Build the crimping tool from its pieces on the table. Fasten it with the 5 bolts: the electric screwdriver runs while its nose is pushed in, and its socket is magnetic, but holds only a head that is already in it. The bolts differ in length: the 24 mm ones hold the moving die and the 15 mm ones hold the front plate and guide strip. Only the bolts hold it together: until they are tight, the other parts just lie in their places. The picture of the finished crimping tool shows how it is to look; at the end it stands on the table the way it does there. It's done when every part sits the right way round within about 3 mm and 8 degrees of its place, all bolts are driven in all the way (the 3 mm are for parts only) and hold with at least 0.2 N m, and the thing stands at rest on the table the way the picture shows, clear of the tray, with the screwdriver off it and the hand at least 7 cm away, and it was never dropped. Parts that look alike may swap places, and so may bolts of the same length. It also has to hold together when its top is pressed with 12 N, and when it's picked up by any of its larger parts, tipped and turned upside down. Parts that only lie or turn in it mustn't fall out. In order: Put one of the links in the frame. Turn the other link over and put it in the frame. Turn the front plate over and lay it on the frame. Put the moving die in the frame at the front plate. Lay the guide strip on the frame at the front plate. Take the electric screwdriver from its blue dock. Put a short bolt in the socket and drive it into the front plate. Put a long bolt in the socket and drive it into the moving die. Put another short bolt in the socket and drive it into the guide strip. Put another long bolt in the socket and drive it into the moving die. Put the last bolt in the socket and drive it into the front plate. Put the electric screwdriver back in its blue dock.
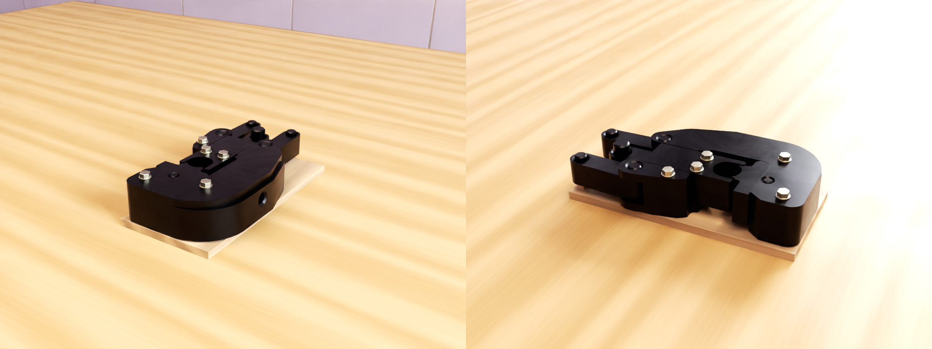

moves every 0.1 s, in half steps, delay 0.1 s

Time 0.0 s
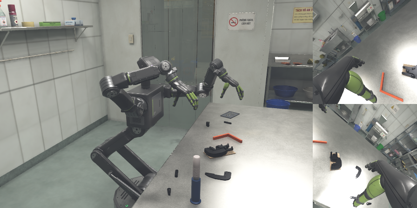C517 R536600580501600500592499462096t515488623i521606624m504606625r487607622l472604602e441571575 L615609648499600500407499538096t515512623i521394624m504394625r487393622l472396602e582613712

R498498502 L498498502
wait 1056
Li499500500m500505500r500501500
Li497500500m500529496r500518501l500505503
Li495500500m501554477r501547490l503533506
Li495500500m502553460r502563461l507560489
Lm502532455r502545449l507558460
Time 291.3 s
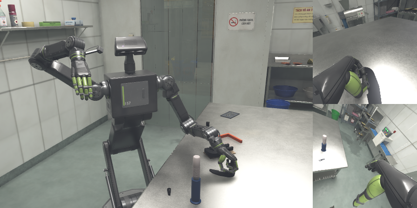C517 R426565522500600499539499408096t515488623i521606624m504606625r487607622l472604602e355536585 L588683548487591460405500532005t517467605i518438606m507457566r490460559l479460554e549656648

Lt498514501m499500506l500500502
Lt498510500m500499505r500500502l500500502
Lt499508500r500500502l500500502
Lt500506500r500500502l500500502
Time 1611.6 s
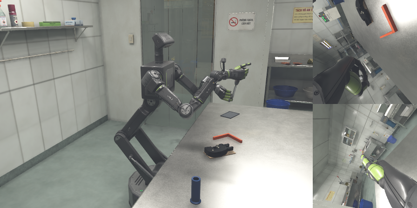C517 R642569685554482582584518449000t565595580i522552578m505550578r488548576l471550575e544628639 L629622684595530497510477597000t519459606i520446608m507456563r489457556l478458551e586637771

L498496500501480496500
Rm500500498 L498498500501480496500
L498498500503478493500
L498496498503478493500
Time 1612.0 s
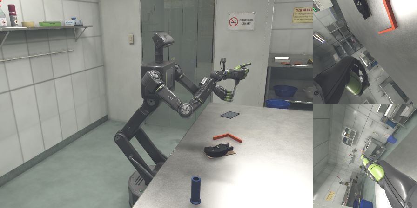C517 R641569685554482582584518449000t565595580i522552578m505550577r488548576l471550575e544628639 L629622684596527512495475597000t519459606i520446608m507456563r489457556l478458551e585637764

L498496498503480495500
L498498500503480495500
L498498500501480494500
L498498500501486496500
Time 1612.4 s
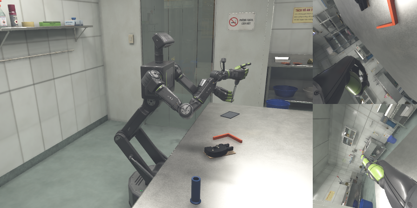C517 R641569685554482582584518449000t565595580i522552578m505550577r488548576l471550575e544628639 L629622684594523526481474595000t519459606i520446608m507456563r489457556l478458551e584637759

hold
hold
hold
hold
hold
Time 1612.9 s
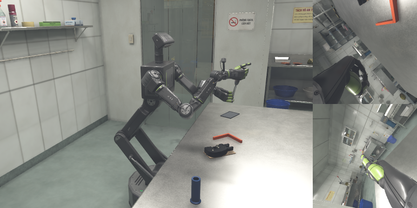C517 R641569685554482582584518449000t565595580i522552578m505550577r488548576l471550575e544628639 L629622684592522531475474593000t519459606i520446608m507456563r489457556l478458551e583637757

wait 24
L497496503
L496496501500498500500
L494496501500504500500
L495496503498514502500e511498520
L497496505497518505500
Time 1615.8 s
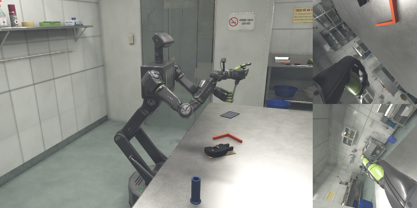C517 R641569685554482582584518449000t565595580i522552578m505550577r488548576l471550575e544628639 L628622684594522527479474594000t519459606i520446608m507456563r489457556l478458551e584637759

L499496504497520505500
L497496505497520505500
L497496505497520505500
Rl500500499 L498496502497520505500
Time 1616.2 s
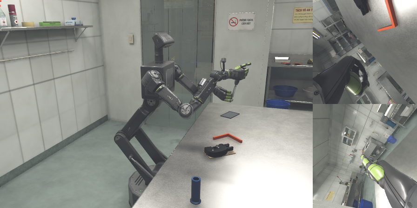C517 R641569685554482582584518449000t565595580i522552578m505550577r488548576l471550575e544628639 L628622684596526513494475597000t519459606i520446608m507456563r489457556l478458551e585637765

L500496502497520505500
L500496502497522507500
L503498503497522507500
L501496504498514502500
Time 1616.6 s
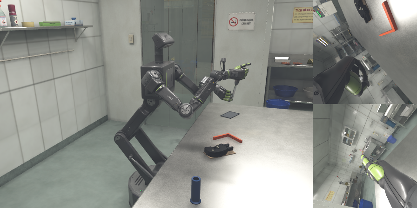C517 R642569685554482582584518449000t565595580i522552578m505550577r488548576l471550575e544628639 L629622684595530497510477597000t519459606i520446608m507456563r489457556l478458551e587636772

L498498502498506500500
hold
hold
hold
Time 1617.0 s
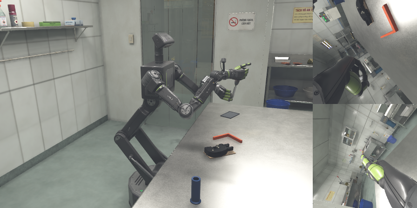C517 R642569685554482582584518449000t565595580i522552578m505550577r488548576l471550575e544628639 L629622684595531494513478597000t519459606i520446608m507456563r489457556l478458551e587636773

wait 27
L500500502
hold
L500500502
hold
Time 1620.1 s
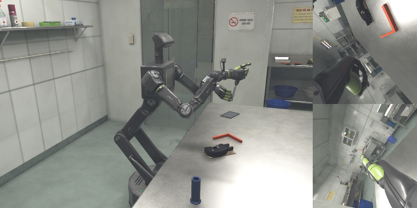C517 R642569685554481582584518449000t565595580i522552578m505550577r488548576l471550575e544628640 L629622684595531494513478597000t518459606i520446608m507456563r489457556l478458551e587636773

hold
hold
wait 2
L498500500t501490494i502510493
Lt500497498i500504498
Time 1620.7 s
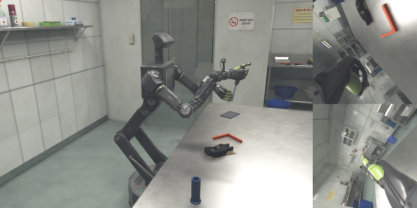C517 R642569685554481582584518449000t565595580i522552578m505550577r488548576l471550575e544628640 L629622684595531494513478597000t518459606i519446608m507456563r489457556l478458551e587636773

Lt500501500i500499500
Lt500503500i500497500
Lt501505501i500494500
Lt500507500i500494500m500501505r500502503l501502503
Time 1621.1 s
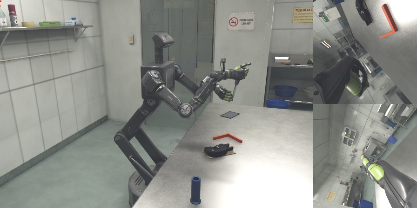C517 R641569685554482582584518449000t565595580i522552578m505550577r488548576l471550575e544628639 L629622684595531494513478597000t518462606i519443608m507456563r489457556l478458551e587637773

Lt500505500m500500506r500501503l500501503
Li499498500m499499507r500502507l501502505
Lm499500506r500500504
Lm500501505l500500502
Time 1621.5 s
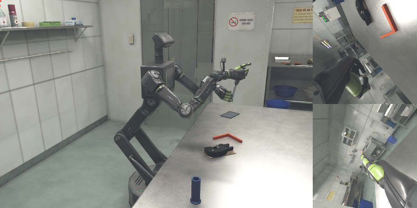C517 R642569685554482582584518449000t565595580i522552578m505550577r488548576l471550575e544628639 L629622684595531494513478597004t518467606i518439608m506456571r490459562l479460556e587637773

L497496503m500500502r500500502l500500502
L488496503m500500502
L478494503r500500502
L466494503r500500502l500500502
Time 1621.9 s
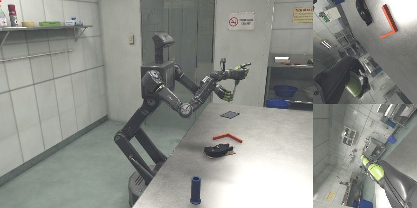C517 R642569685554482582584518449000t565595580i522552578m505550577r488548576l471550575e544628639 L627622684595531494513478597004t518467606i518439608m506457574r490459564l478460558e587637773

L458492505
L459494507
L465496508r500501501
L481498506l501501500
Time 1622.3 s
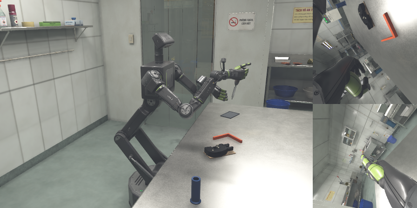C517 R641569685554482582584518449000t565595580i522552578m505550577r488548576l471550575e544628639 L619621685595531494513478597004t518467606i518439608m506457574r490459566l478460559e585639772

hold
L498498500
hold
hold
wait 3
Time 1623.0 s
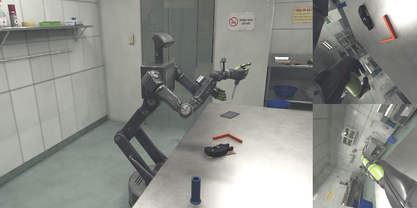C517 R642569685554482582584518449000t565595580i522552578m505550577r488548576l471550575e544628639 L619621685595531494513478597004t518467606i518439608m506457574r490460566l479461559e585639772

hold
hold
hold
hold
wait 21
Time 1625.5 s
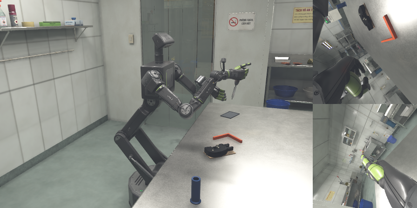C517 R642569685554482582584518449000t565595580i522552578m505550577r488548576l471550575e544628639 L619621685595531494513478597004t518467606i518439608m506457574r490460566l479461559e585639772

hold
hold
hold
hold
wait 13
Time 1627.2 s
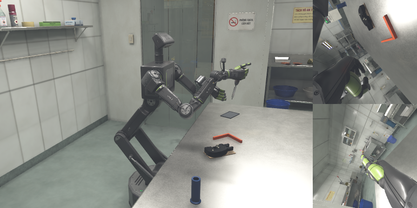C517 R642569685554482582584518449000t565595580i522552578m505550577r488548576l471550575e544628639 L619621685595531494513478597004t518467606i518439608m506457574r490460566l479461559e585639772

hold
hold
hold
hold
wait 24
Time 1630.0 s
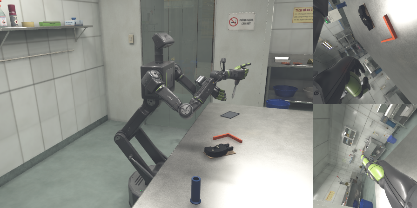C517 R642569685554482582584518449000t565595580i522552578m505550577r488548576l471550575e544628639 L619621685595531494513478597004t518467606i518439608m506457574r490460566l479461559e585639772

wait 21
L498498502
L507494513498500502500
L519490529493500508500
L538486549489502513500
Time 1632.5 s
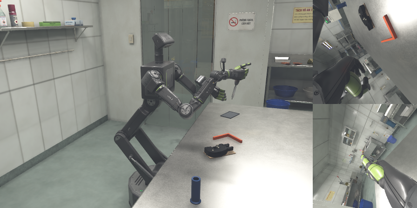C517 R641569685554482582584518449000t565595580i522552578m505550577r488548576l471550575e544628639 L620620687595532494513479597004t518467606i518439608m506457574r490460566l479461559e586638775

L550484567485502518500
L559484581484502520500
L564484586482502520500
L565484588480502521500
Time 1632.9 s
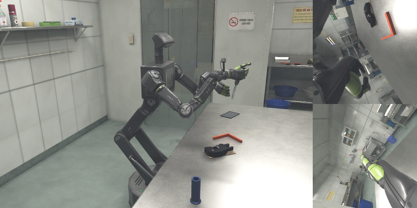C517 R642569685554482582584518449000t565595580i522552578m505550577r488548576l471550575e544628639 L631618701589543488517492598004t518467606i518439608m506457574r490460566l479461559e587636793

L562484585480500523500
L549482583481498527500
L533484583482494531500
L508486574487490532500e485488544
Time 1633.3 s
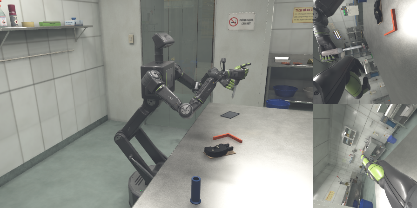C517 R642569685554482582584518449000t565595580i522552578m505550577r488548576l471550575e544628639 L643615720580557481516510598004t518467606i518439608m506457574r490460566l479461559e585630809

L487488562489486531500
L475490553490484531500
L470490550493482532500
L468492550495482532500
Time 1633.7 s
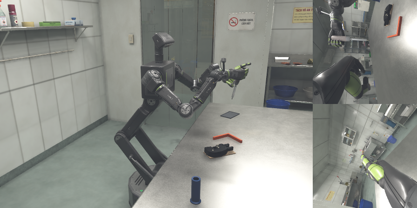C517 R642569685554482582584518449000t565595580i522552578m505550577r488548576l471550575e543628639 L640614733567573483502521598004t518467606i518439608m506457574r490460566l479461559e582629817

L468494550493484532500
L468494550493484532500
L468492548493484532500
L468490550493484532500
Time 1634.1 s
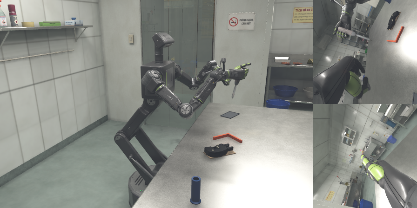C517 R642569685554482582584518449000t565595580i522552578m505550577r488548576l471550575e543628639 L634613743551585485487524596004t518467606i518439608m506457574r490460566l479461559e579627822

L469490552493484532500
L469492552493484532500
L469494552495484532500
L470494550495484532500e480494523
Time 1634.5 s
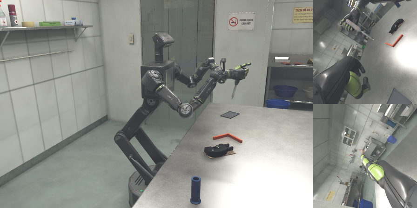C517 R642569685554482582584518449000t565595580i522552578m505550577r488548576l471550575e543628639 L625612756529594485467525591004t518467606i518439608m506457574r490460566l479461559e574623831

L472492547494484530500
L478494538495488524500
L483496526498492517500
R487502487 L490496512498496509500
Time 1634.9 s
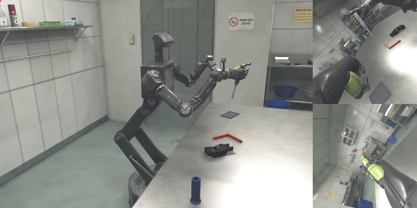C517 R642569685554482582584518449000t565595580i522552578m505550577r488548576l471550575e543628639 L620612765512598482454521586004t518467606i518439608m506457574r490460566l479461559e570623834

R475508469498502500500
R460512448496504501500
R448514434494504499500
R441520427494504499500 L496498499
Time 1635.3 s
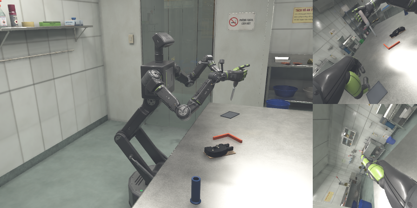C517 R636572677555483582583517447000t565595580i522552578m505550577r488548576l471550575e535631632 L619611766509598482452521585004t518467606i518439608m506457574r490460566l479461559e570623835

R440524425494504501500
R440524425494504501500
R442522423494506499500e418500446
R444522422494506499500
